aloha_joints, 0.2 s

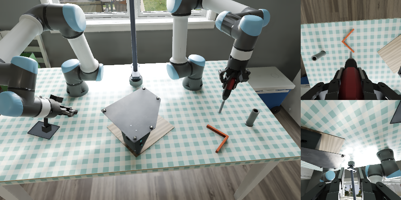R joints -9 20 78 57 76 15, 539 -302 1030, -59 34 -73, -50 -87 0, 29. L joints -17 -8 97 89 91 -20, 512 421 1107, -1 1 -100, -6 -100 -1, 33. Camera 1165 -8 1638, -74 7 -67, 9 100 1
[-0.300, -0.138, 1.699, 1.560, 1.582, -0.355, 0.39, -0.163, 0.347, 1.356, 0.987, 1.319, 0.270, 0.34]

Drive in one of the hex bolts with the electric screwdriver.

[-0.187, -0.110, 1.664, 1.551, 1.569, -0.244, 0.00, -0.221, 0.293, 1.387, 1.028, 1.385, 0.238, 0.34]
